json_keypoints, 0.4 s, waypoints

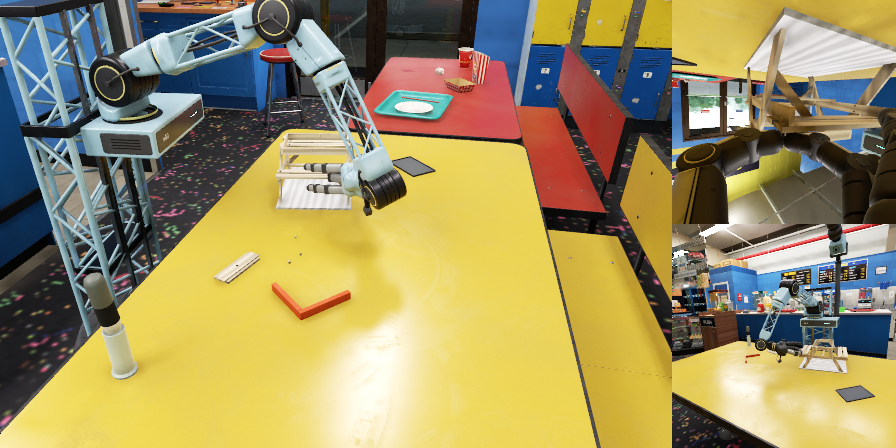R 656 54 119, -45 86 -23, -88 -47 -2, 0, tips 0 -13 158, 30 110 168, 0 10 160, -30 111 167. Base. Camera 826 -1326 729, -12 86 -49, 99 14 -1
{"arm": {"points": [710.2, -49.5, 147.3, 665.2, 58.7, 119.6, 647.5, 49.4, 119.2], "thumb": [0.0, -12.7, 157.7], "index": [30.3, 110.3, 167.7], "middle": [0.0, 9.7, 159.6], "ring": [-30.3, 111.0, 167.4]}, "base": [0.0, 0.0, 0.000]}

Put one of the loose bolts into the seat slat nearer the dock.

{"arm": {"points": [710.1, -49.7, 147.1, 666.4, 59.0, 119.3, 646.5, 48.6, 118.9], "thumb": [0.0, -14.7, 157.8], "index": [30.3, 110.7, 167.4], "middle": [0.0, 11.9, 159.8], "ring": [-30.3, 111.5, 167.2]}, "base": [0.0, 0.1, 0.000]}
